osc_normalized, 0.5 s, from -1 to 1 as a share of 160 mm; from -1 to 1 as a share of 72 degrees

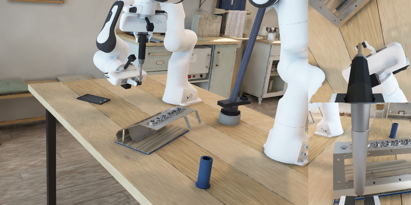R 415 -193 175, -25 94 -22, 97 26 0, 10. L 412 -179 371, -1 -1 -100, 96 -27 -1, 28. Camera 1229 1119 595, -54 -78 -31, -83 55 8

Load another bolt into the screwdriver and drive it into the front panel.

[0.053, -0.201, -0.011, -0.022, -0.014, 0.001, 0.62, -0.009, 0.144, 0.054, 0.000, 0.000, 0.000, 1.00]
